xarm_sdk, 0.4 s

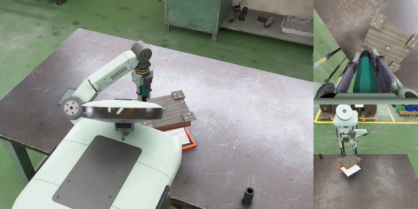R 570 132 342, -1 0 -100, 90 -44 -1, 27. Base. Camera -529 -409 1448, 67 29 -69, 39 -92 -1
arm.set_servo_cartesian([569.9, 131.7, 341.9, -179.4, 0.0, 64.1])
arm.set_gripper_position(189)
base.move(0.0, 0.0, 0.0)

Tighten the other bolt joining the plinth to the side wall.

arm.set_servo_cartesian([569.7, 131.8, 336.8, -179.8, 0.2, 97.0])
arm.set_gripper_position(1)
base.move(-0.1, 0.0, 0.0)
